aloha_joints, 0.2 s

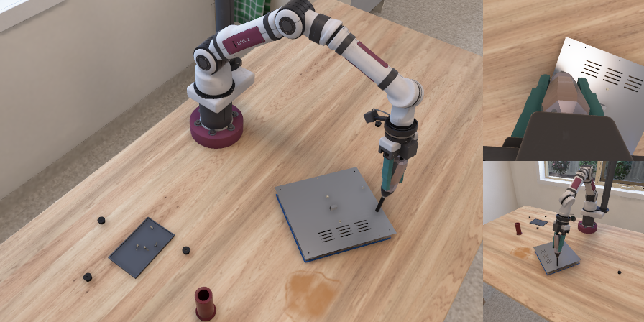R joints -4 44 68 -25 65 10, 556 15 171, 23 -9 -97, -34 -94 1, 33. Camera 638 -694 986, -39 50 -77, 78 62 1
[-0.075, 0.774, 1.181, -0.442, 1.135, 0.176, 0.41]

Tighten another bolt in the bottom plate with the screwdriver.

[-0.074, 0.779, 1.185, -0.439, 1.125, 0.182, 0.00]
